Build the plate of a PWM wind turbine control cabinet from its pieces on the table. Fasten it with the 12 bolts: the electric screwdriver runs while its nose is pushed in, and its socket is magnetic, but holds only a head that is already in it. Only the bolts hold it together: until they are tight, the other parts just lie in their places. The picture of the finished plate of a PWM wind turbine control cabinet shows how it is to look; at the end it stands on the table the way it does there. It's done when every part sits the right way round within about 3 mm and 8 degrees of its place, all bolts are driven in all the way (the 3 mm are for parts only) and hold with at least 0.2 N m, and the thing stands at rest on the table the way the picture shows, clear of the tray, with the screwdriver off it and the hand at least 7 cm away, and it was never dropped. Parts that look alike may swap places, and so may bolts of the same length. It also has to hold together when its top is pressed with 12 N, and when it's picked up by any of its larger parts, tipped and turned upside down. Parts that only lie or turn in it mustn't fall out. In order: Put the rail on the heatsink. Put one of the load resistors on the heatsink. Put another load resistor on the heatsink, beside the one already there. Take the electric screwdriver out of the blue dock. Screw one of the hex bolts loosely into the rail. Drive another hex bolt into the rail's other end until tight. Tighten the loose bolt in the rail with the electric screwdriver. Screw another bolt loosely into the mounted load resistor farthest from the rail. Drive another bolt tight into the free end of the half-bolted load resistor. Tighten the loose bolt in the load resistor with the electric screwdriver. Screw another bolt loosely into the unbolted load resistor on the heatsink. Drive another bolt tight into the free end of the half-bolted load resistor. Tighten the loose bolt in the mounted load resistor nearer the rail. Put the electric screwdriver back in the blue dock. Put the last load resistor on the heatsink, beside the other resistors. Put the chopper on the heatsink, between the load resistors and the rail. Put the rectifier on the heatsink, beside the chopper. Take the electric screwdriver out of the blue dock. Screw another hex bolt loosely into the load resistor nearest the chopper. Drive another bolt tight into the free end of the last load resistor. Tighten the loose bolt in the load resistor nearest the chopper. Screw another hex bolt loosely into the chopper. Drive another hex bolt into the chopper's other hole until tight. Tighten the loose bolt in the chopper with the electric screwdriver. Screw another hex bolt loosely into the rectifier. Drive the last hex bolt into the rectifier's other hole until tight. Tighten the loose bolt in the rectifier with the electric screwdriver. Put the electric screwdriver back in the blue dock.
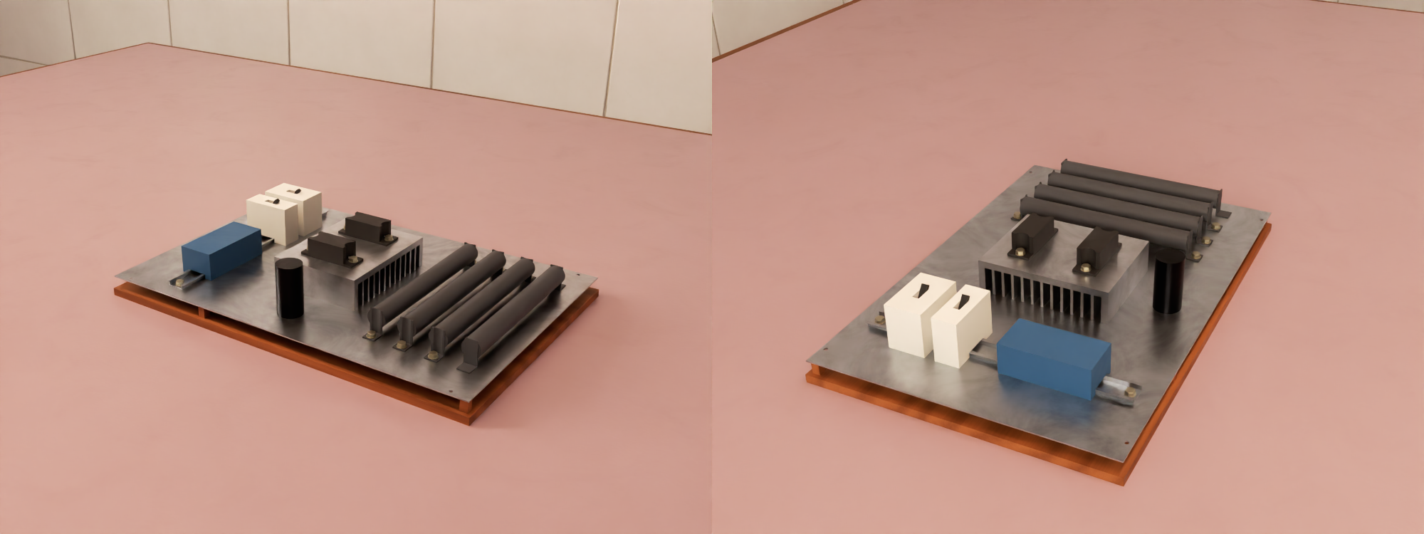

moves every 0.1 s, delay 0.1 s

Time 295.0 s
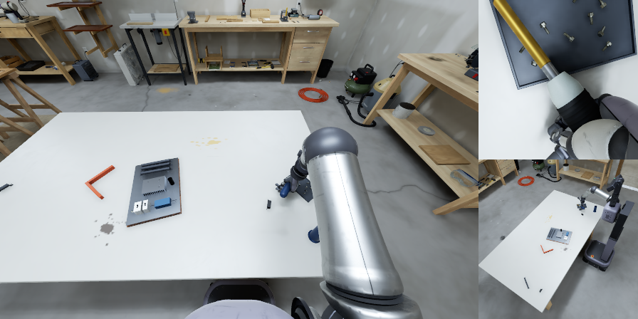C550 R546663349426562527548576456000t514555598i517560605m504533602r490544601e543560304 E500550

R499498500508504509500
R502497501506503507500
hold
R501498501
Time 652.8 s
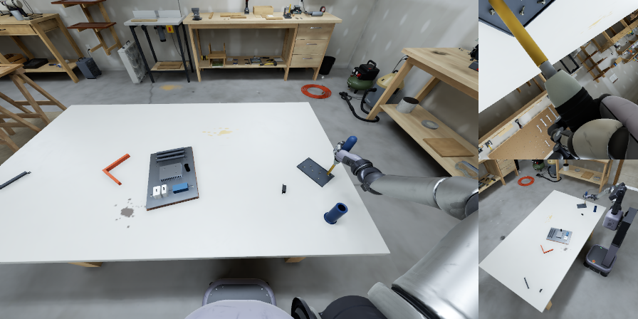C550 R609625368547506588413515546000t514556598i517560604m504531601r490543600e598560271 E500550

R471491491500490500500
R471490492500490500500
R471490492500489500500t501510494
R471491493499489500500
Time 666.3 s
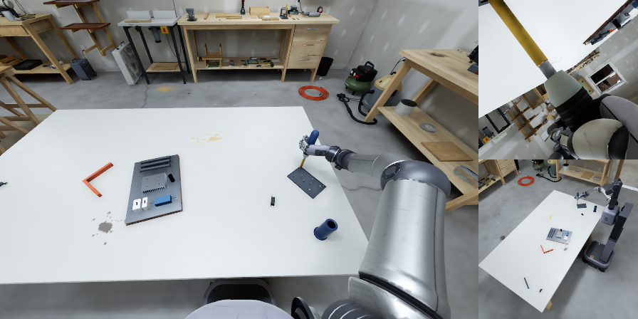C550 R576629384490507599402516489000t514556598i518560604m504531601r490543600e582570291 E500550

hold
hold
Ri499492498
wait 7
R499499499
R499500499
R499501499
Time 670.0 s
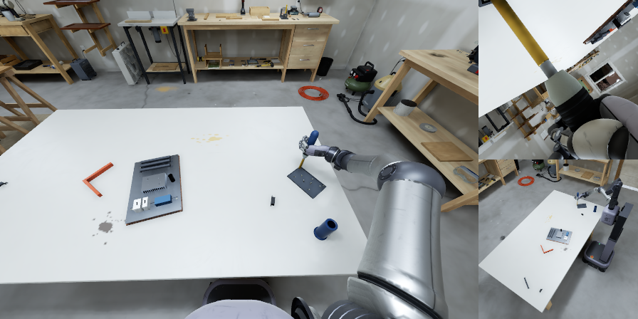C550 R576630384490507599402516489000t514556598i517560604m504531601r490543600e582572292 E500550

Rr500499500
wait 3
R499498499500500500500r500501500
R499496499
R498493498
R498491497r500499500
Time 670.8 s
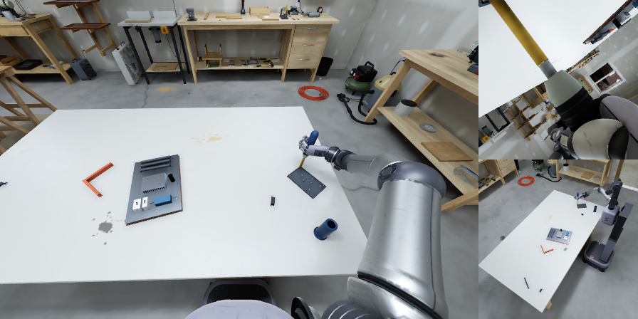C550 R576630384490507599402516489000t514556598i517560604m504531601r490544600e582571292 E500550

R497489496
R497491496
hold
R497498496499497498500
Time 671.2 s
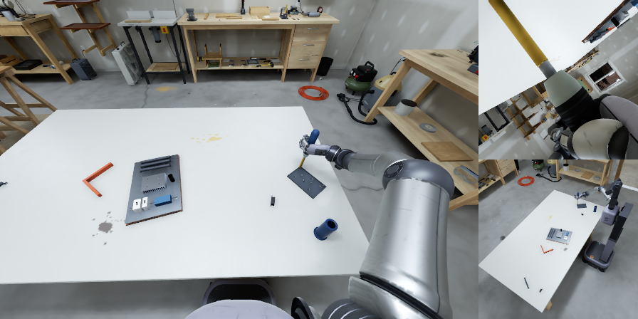C550 R576627383490506599402516489000t514556598i517560604m504531601r490543600e582569291 E500550

R495499493499494495500r500501500
R492501489500490491500
R489503485500486487500
R488505483500484484500r500498499e497493501
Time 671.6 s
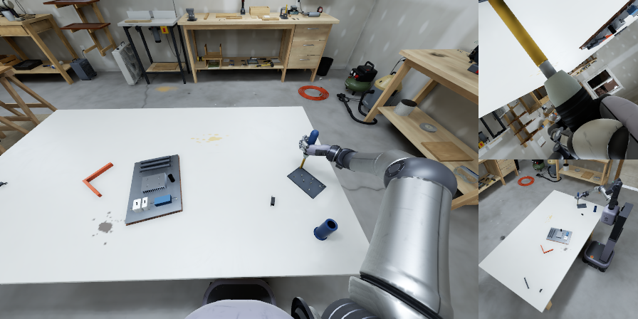C550 R574627381485507599403520484000t514556598i517560604m504531601r490544600e582568291 E500550

R488505481499482483500
R487505481499481483500
R486505480499481482500
R485505480499481482500r500500501
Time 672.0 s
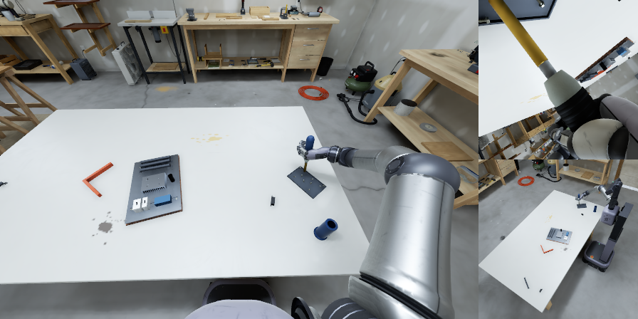C550 R570629376468511594413536466000t514556598i517560604m504531601r490542599e581565292 E500550

R484505480500481482500r500501501
R485506481500481482500
R485506481500481482500r500502501
R485506482500481482500r500501500
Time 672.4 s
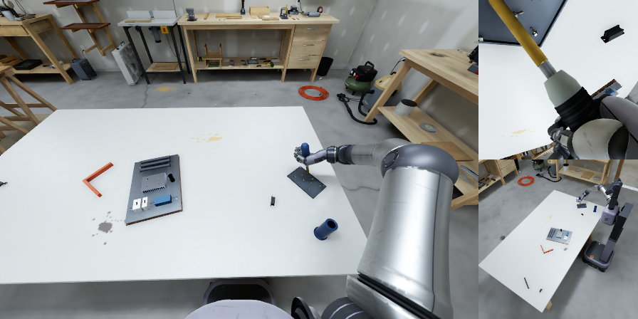C550 R565632370452519586431552450000t514556598i517560604m504531601r490543600e577560293 E500550

R485506482501481483500
R485506482503481483500m500499500r500498499
R485507481506481484500r501497499
R485506481508481484500
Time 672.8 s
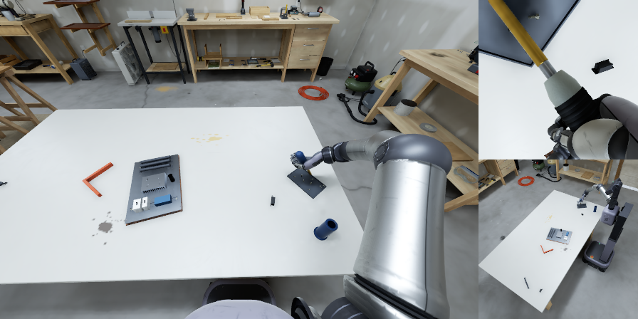C550 R560635364440528575453564439000t514556598i517560604m504531601r490544600e572556295 E500550

R485506481509480485500m500498499r501500500
R485505482510480485500m500498498r500501500
R485506481510480485500
R485505481510481485500r500499500
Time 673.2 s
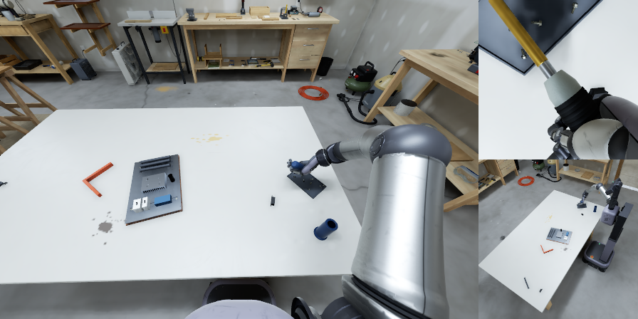C550 R556637358430532564478576438000t514556598i517560604m504531602r491543600e568552295 E500550

R485505481510481485500m500499500e490484497
R485505482510481486500
R485507483509482486500
R488512486508484488500r499501500
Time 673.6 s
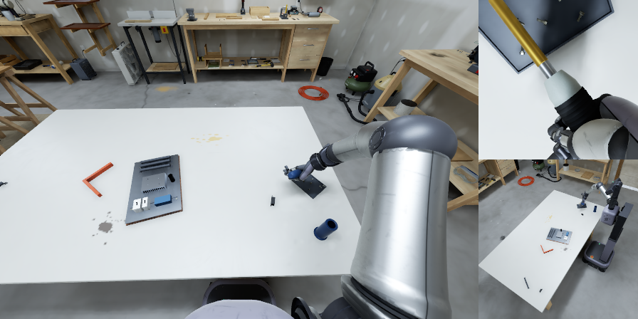C550 R551640352423537552503584446000t514556598i517560604m504531602r490543600e564547294 E500550

R491518490507486490500m500498499
R495523494507489493500
R498526496506491494500r500499500
R499524498505493495500
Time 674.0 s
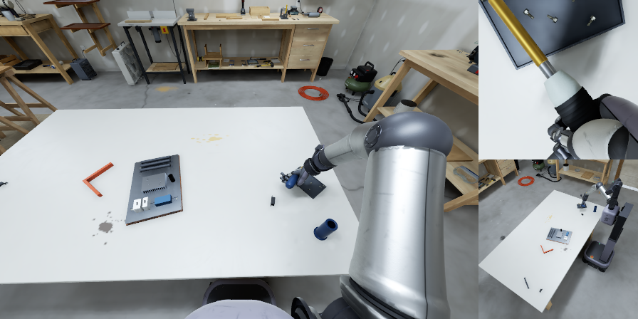C550 R548645349420541543521587456000t514556598i517560604m504531602r490544600e562547295 E500550

R499520498504495496500
R499514499r500501500
R499508498501498499500
R499503499501499499500
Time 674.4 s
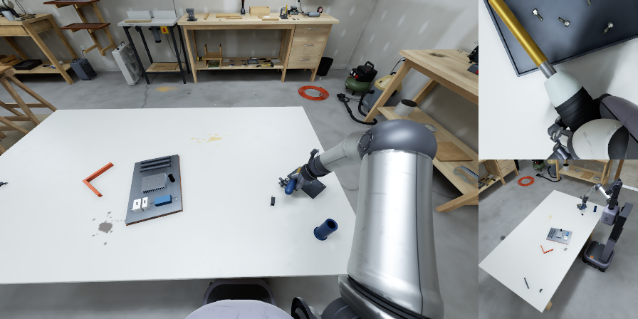C550 R548652348419543540527588462000t514556598i517560604m504531602r490543600e563552296 E500550

Rr500498499
hold
hold
hold
Rr500501501
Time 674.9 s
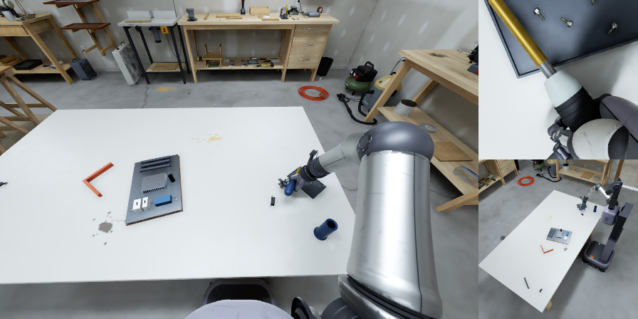C550 R547654348418543539528588463000t514556598i517560604m504531602r489543600e563552297 E500550

Rm500498498
hold
hold
Rt501510494m500499500
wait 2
R499499500500500499500
R499500500
R499501501
R499502502500500499500
R499502502
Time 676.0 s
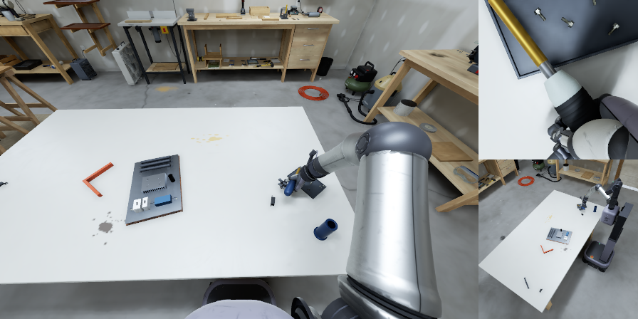C550 R547654349419543539528588463000t514556598i517560604m504531602r489544601e563553297 E500550

R500501502
hold
hold
R499499499
hold
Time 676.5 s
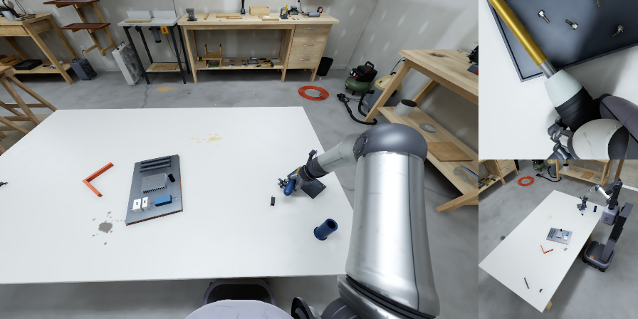C550 R548655350419543539529588463000t514556598i517560604m504531602r489544601e563554298 E500550

hold
R499499499
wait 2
R501499500r500499499
R503499501
R503499501
Rr501498499
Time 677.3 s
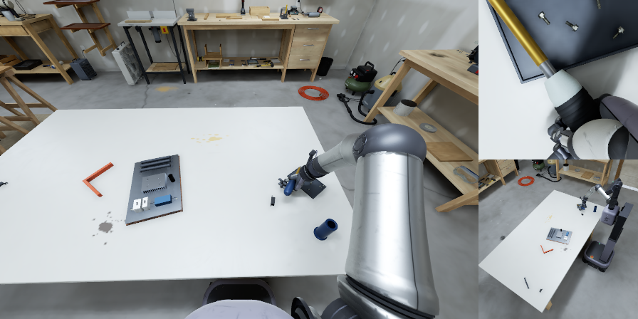C550 R548655350419543539529588463000t514556598i517560604m504531602r489543600e563554298 E500550

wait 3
Rt502510494m500498498
hold
R499499500
R498499499m500499500
R497498498501500502500
R497497499505502507500
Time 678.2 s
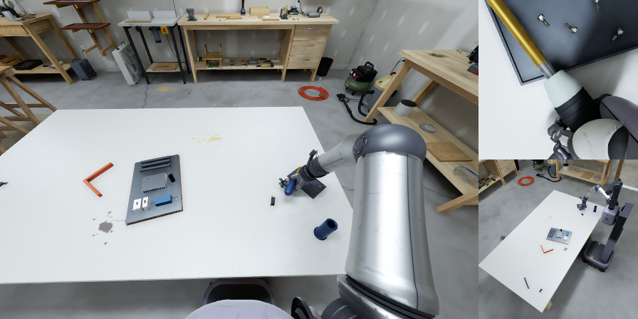C550 R548655350419543540529588463000t514556598i517560604m504531601r490542599e563554298 E500550

R498496500507504510500
R501497501506504508500
R502497502r499500500
hold
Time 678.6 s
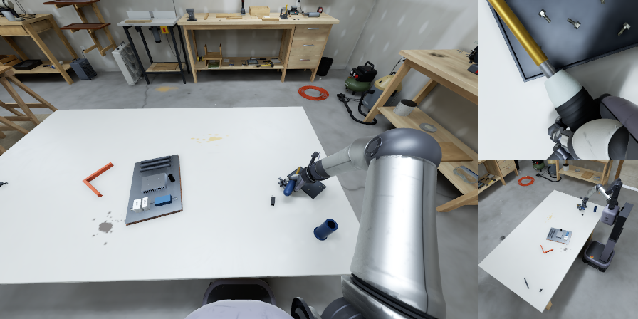C550 R548654350417534545520592467000t514556598i517560604m504531602r490542599e569555296 E500550

hold
hold
Rr501500500
hold
hold
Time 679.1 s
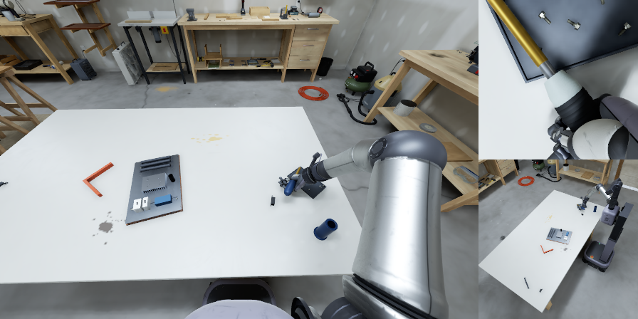C550 R548654351417532546519593468000t514556598i517560604m504531602r489543600e570556296 E500550

hold
R499499500
R498499498
R497498498502501504500m500498498
R497496499506503509500
R499496500507504510500m500498499
